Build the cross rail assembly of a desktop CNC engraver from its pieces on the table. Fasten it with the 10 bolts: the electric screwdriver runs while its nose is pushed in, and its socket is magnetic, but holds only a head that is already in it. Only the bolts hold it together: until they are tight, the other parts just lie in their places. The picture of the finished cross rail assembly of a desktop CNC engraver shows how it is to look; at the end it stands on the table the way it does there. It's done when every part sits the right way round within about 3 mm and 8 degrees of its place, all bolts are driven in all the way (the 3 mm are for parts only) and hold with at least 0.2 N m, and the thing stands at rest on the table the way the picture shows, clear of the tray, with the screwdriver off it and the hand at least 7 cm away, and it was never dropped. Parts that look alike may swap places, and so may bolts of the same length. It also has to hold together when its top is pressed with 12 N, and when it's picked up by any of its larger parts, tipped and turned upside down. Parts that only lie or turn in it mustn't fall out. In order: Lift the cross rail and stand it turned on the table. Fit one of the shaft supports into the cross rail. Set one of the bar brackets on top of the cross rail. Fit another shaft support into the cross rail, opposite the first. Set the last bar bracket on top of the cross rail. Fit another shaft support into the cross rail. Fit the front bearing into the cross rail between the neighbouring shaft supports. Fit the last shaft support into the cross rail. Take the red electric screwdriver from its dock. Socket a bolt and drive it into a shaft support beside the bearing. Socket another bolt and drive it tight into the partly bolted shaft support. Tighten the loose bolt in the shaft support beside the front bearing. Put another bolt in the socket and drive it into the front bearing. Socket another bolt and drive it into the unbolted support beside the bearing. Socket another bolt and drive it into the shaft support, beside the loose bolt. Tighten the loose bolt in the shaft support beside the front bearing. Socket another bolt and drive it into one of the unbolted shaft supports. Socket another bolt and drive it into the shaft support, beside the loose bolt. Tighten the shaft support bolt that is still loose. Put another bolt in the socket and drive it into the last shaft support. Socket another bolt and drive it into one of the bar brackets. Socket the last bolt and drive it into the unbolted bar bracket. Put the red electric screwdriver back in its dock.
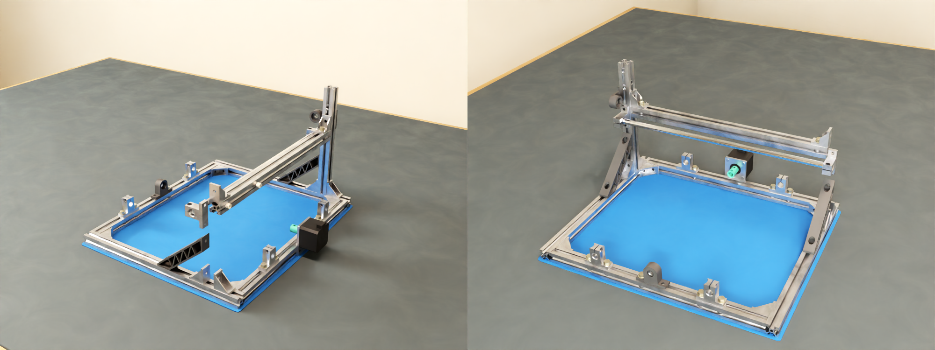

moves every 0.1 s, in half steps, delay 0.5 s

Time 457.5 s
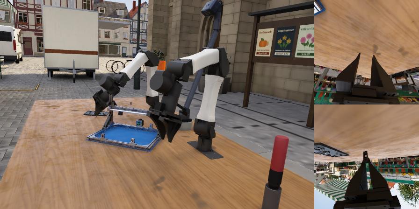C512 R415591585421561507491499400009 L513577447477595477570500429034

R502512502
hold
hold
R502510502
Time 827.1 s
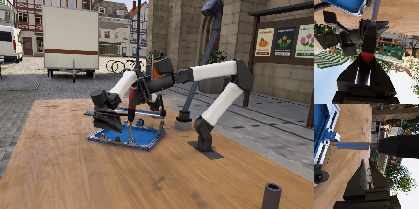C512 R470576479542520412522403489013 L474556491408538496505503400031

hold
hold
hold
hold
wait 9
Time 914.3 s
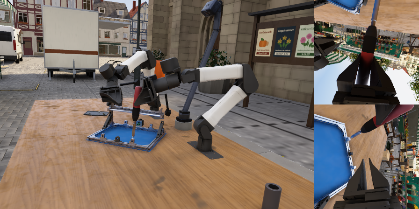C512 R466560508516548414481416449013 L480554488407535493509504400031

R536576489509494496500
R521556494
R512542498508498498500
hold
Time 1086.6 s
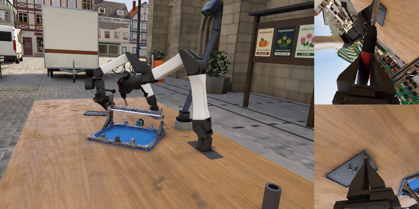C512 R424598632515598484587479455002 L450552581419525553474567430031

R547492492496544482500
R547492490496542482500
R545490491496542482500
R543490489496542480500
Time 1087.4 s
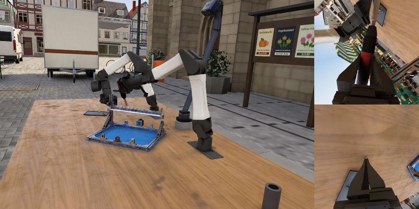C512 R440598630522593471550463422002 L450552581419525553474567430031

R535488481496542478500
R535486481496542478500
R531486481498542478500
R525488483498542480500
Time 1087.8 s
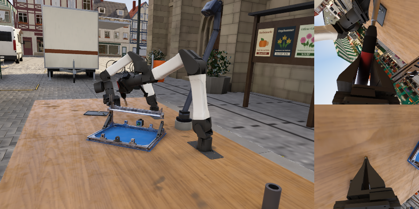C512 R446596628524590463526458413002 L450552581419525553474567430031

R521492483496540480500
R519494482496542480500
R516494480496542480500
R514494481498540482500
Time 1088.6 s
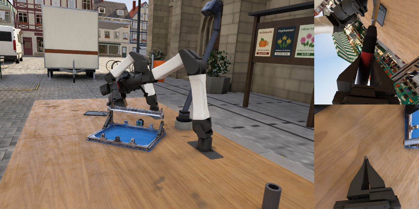C512 R455594623525582449472455415002 L450552581419525553474567430031

R507494482496540478500
R505494483496540480500
R503494483496540478500
R501494484496540478500
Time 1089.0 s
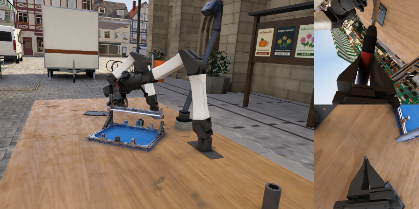C512 R457593620523578442448459425002 L450552581419525553474567430031

R501492484495540476500
R501492485495538476500
R501492485495538476500
R500494488495538476500
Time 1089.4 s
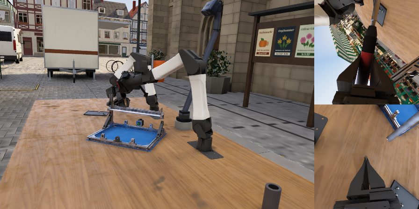C512 R458592617520574436428467439002 L450552581419525553474567430031

R500494488493538477500
R498494488493538475500
R498492488493538475500
R496492491493536475500
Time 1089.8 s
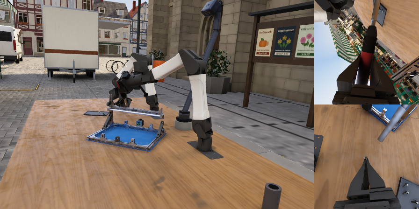C512 R459591615516570430412478458002 L450552581419525553474567430031

R496494491493536475500
R496496491491536475500
R496494491491534475500
R495488487492528479500
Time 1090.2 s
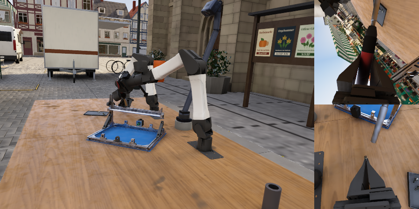C512 R459590613511565425403492478002 L450552581419525553474567430031

R494484483493520483500
R494482483496514489500
R497482484
R500486488
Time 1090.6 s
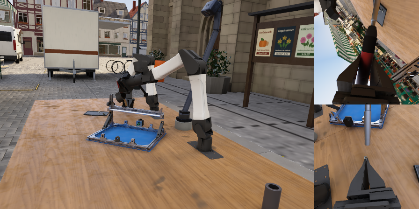C512 R459590611506560420400507498002 L450552581419525553474567430031

R500490492498502498500
hold
hold
hold
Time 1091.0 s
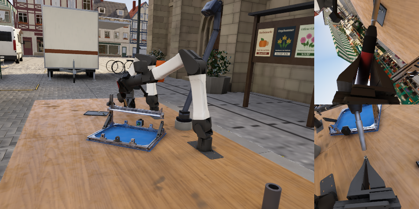C512 R458587609504558418401515507002 L450552581419525553474567430031

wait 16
R503494493
R500490490
R500488490498500500500 L489420508
R500486490
R498486490 L492422512
R496484491498502500500 L494426511516502519500
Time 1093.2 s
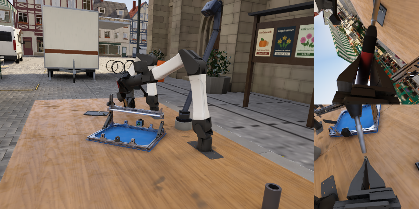C512 R458586608503558418401515507002 L450552581419525553474567430031

R494484491496502501500 L494428511
R496488493 L497430517518504517500
R498490490 L498430519520504516500
R500490490494502501500 L500426522520506518500
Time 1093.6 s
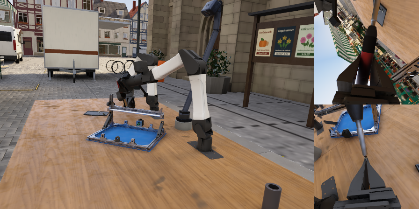C512 R458585607503557418401515507002 L450553581419525553474567430031

R502490487494502499500 L501424524
L503428524522508516500
R502488487 L505432525521508514500
R502484489500500498500 L508438527519508513500
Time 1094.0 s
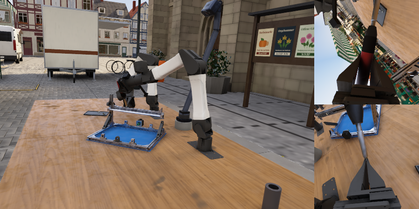C512 R458584606503558418401515507002 L450553582419525553474567430031

R500482492506500499500 L508442527
R500480492508498498500
R498480492510498500500 L508440527519508513500
R498480492510498498500
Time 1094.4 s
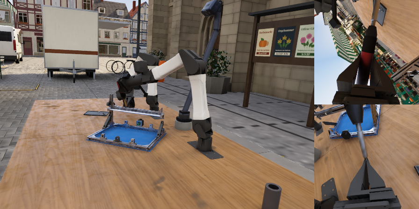C512 R457585606503558418401515507002 L450553581419525553474566430031

R500480492510498498500
R500480492508500498500
R500480492506500501500
hold
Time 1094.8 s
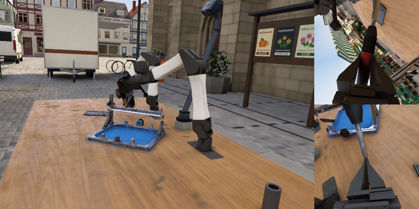C512 R457584606503564423401514508002 L450553581419525553474566430031

R500480490
hold
hold
hold
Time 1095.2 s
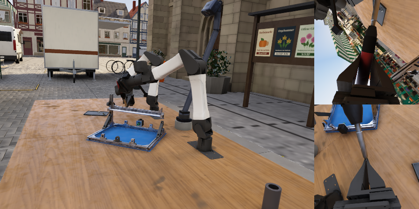C512 R457584606504571430401513508002 L450553581419525553474566430031

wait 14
R500478488492502500500 L511454526514510509500
R495476485486502501500 L516476527509510504500
R494466481480504502500 L527502531504514497500
R492452473472506504500 L542532536498520488500
R489442467466508503500 L555560542492524479500
R487432466462510504500 L568586543488528472500
L566588542
R488444470468508504500 L553570540491524477500
R487454474472508504500 L542548534495520485500
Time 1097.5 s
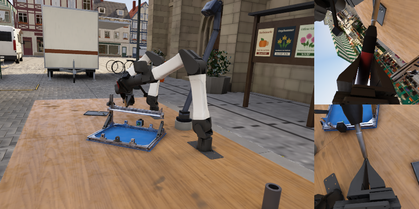C512 R457584606504572431401513508002 L451553582419525553474566429031

R488466482480506504500 L530522529500516492500
R491476486486504503500 L519498523506512499500
R494486491492502502500 L510470518509506506500
R495490495494502501500 L506458517512504510500
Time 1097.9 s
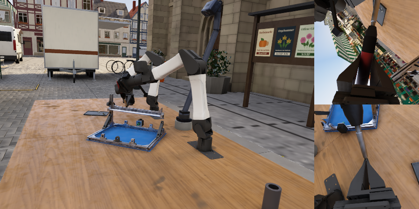C512 R457583605504571430401514508002 L451553582419525554474566429031

R495492495 L504456518
L506456517513506512500
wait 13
R497490495494500501514
R495494497496500501511 L501444514515504513500
R496498499498500500500 L494430509518500519500
R496500499500500500500 L491424508518500521500
L492424510
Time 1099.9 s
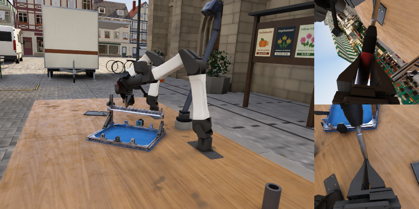C512 R457584606504572430401513508002 L450553581419524553474566429031

hold
hold
hold
hold
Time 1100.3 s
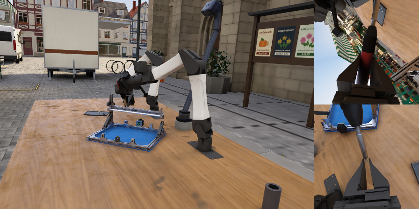C512 R457584606504572430401514508013 L450552581418524553474566430031

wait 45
L491420508
L491410504519500523500
R498500500 L490400502
L491392496
R498500498 L494388489517500523500
L500388480513498524500
L511388475509496525500
R498500498500498502500 L535390481505496525500
R497500496501496506500 L555400481498496523500
R497500495504490509500 L576416474488494523500
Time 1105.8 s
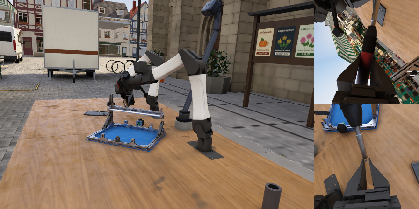C512 R457584606504572430401514508013 L450553580419525553474565429031

R496500491505482515500 L594428469482494520500
R501502484508474521500 L603440455476492521500
R502502479509468525500 L602446441474492522500
R503502477509464527500 L598454429472492522500
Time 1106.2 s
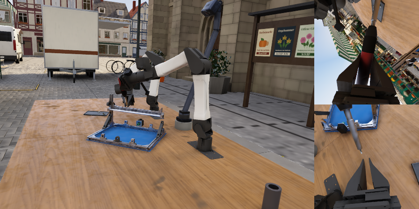C512 R457584605504572431401513508013 L455547575417525550473560425031

R503500477508462529500 L589462425472492522500
R507500474508462529500 L576472423473492520500
R507500474506462529500 L563482426475492519500
R507500472506462529500 L545486440483492516500
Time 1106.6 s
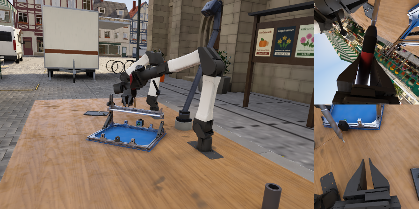C512 R458585603507574433400505495013 L472546568415532541474541413031

R507500472506460529500 L530486459493494516500
R506500470506460529500 L515482483505494515500
R506500470504460530500 L504478497513496514500
R506500470502462530500 L497476507
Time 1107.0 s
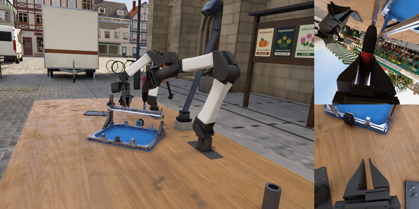C512 R460585598510577438404492474013 L487548554412537531474518405031

R506498470502462530500 L494472509
R506496470502462530500
R505496473500462531500 L489460508
R507496472500460531500
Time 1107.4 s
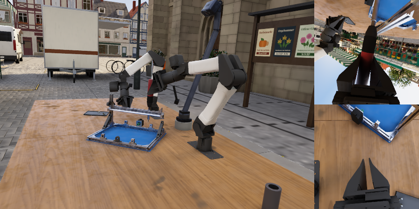C512 R462586593512581442414479453013 L493553548411539526476509403031

R509496472500460529500
R510492469498462529500
R510492467498462529500
R511492465496462529500
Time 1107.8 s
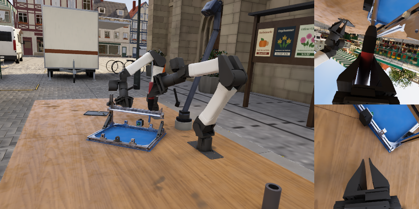C512 R464586588512583445430468436013 L493555548412539526475509403031

R511490463496462531500
R513488463494462532500
R515488464494460530500
R515490464492460530500
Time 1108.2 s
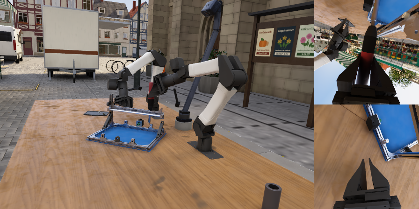C512 R467586583513584447451459423013 L493555548412539526475509403031

R515490464492462530500
R519486462492462530500
R521484461489462529500
R523482461489462529500
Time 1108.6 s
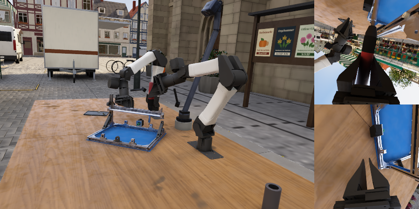C512 R470585577512585448476452416013 L493555548412539526475509403031

R523482461488462529500
R523480461488462529500
R525480460487462527500
R529482460485462527500
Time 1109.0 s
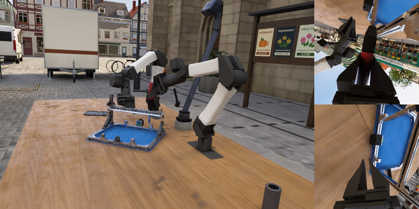C512 R474584572511584447502447415013 L493555548412539526475509403031

R530482459485462527500
R532482459483464528500
R530484459485466526500
R525488464487470519500
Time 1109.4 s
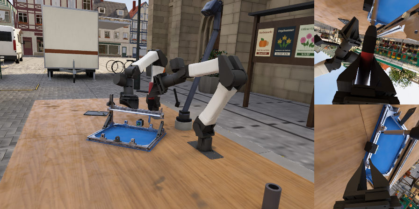C512 R479583566511583445528445422013 L493555548412539526475509403031

R519492472491476514500
hold
R503498487497492507500
hold
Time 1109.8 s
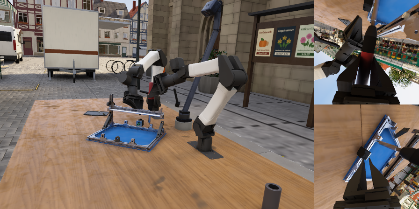C512 R485582560512581442551445434013 L493555548412539526475509403031

hold
hold
hold
hold
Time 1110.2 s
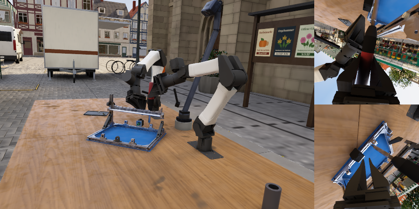C512 R488581558514580441560446441013 L493555548412539526475509403031

hold
hold
hold
hold
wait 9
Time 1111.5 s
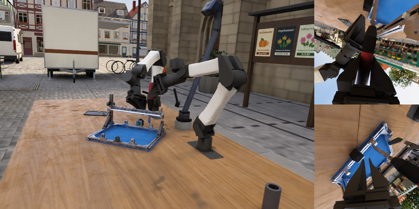C512 R489581558514580441561446441013 L493555548412539526475509403031

hold
hold
R497496495 L486454511515496515500
R497498496498500500500 L484456513511498514500
R496498499500500500500 L483458516509500513500
R498500498
hold
hold
L485450515
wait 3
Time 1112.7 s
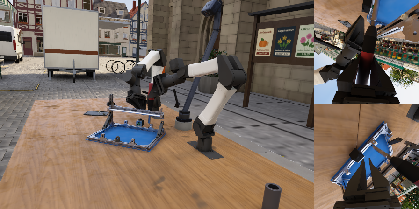C512 R488581558514580441560446441013 L493556548412540525475506403031

hold
hold
hold
hold
hold
hold
hold
hold
hold
hold
hold
hold
hold
hold
L486454513
L486458513515498511500
L488460513
hold
hold
hold
hold
hold
hold
hold
hold
hold
hold
hold
hold
hold
hold
hold
hold
hold
hold
hold
hold
L488460513513498512500
L486462513
L486462511
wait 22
L486458509
L483456506515496513500
hold
L485456507515496513500
hold
hold
hold
hold
hold
hold
hold
hold
hold
hold
hold
hold
hold
hold
hold
hold
hold
hold
hold
hold
L486460511515496511500
L487468515512498510500
L485474515510496508500
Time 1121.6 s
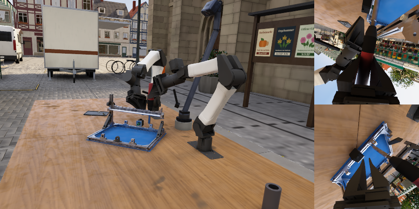C512 R488581558514580441560446441013 L493557548412540525475506403031

L482478514508496509500
L482478514508496509500
L482478514508496509500
L482474514510496508500
hold
L486464513
hold
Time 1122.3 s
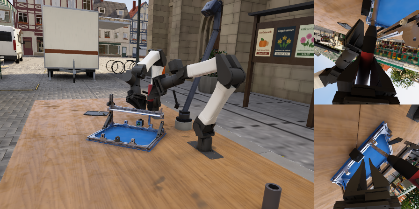C512 R488581558514580441560446441013 L493559548413542524475504403031

hold
hold
hold
hold
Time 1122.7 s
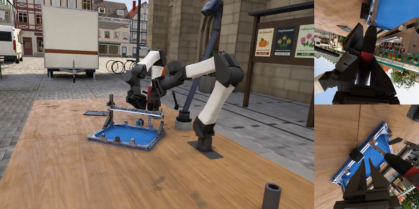C512 R488581558514580441560446441013 L492561549413544523475503403031

hold
hold
hold
hold
hold
hold
hold
hold
hold
hold
hold
hold
hold
L486460511
L486458513513498514500
L488456513
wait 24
L485458515
L485460517515498513500
L485464515
L484466513
hold
L486470513
hold
